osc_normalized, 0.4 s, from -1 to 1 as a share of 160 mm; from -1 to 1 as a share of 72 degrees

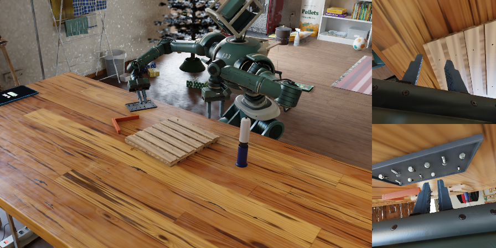R 471 -159 794, -1 77 -64, -100 -1 0, 14. L 287 298 893, -1 0 -100, 99 -12 -1, 42. Base. Camera 965 1601 1592, -34 -82 -45, -93 38 2

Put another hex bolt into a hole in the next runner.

[-0.016, 0.000, -0.028, 0.000, 0.000, 0.011, 0.75, 0.000, 0.000, 0.000, 0.000, 0.000, 0.000, 0.23, 0.000, 0.000, 0.000]
